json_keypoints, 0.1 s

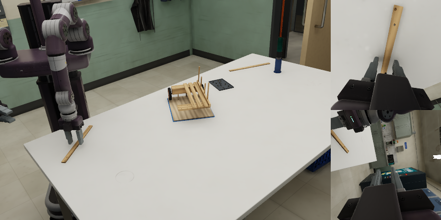R 444 -95 212, 66 75 -1, 1 0 100, 28. L 406 133 25, 1 0 -100, -32 -95 0, 42. Base. Camera 1669 431 794, -88 9 -47, 14 99 -8
{"right": {"points": [365.1, -185.6, 212.6, 443.7, -95.2, 187.6, 444.1, -95.0, 235.6]}, "left": {"points": [405.1, 132.5, 145.2, 396.0, 103.1, 25.1, 415.7, 162.0, 25.2]}, "base": [0.0, 0.0, 0.000]}

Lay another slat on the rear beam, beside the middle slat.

{"right": {"points": [365.0, -185.5, 212.5, 443.6, -95.1, 187.6, 444.0, -94.9, 235.7]}, "left": {"points": [404.6, 133.1, 139.4, 395.7, 103.6, 19.3, 415.4, 162.6, 19.5]}, "base": [-0.1, 0.0, 0.000]}
